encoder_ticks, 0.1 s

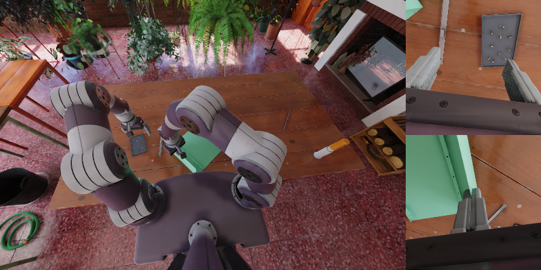R joints -49 21 37 93 0 29 9, 304 94 916, 0 -1 -100, -64 77 0, 0. L joints 17 24 38 83 0 35 -17, 446 308 920, 0 0 -100, 0 100 0, 94. Torso joints 736. Base. Camera 8 -6 1595, 49 -6 -87, -12 -99 0
1488,2291,2471,3101,2048,2377,2156,0,2242,2319,2485,2995,2048,2441,1854,94,736,0,0,2048

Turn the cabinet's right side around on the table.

1499,2323,2454,3061,2046,2396,2243,0,2241,2318,2486,2996,2048,2441,1854,94,736,0,0,2048
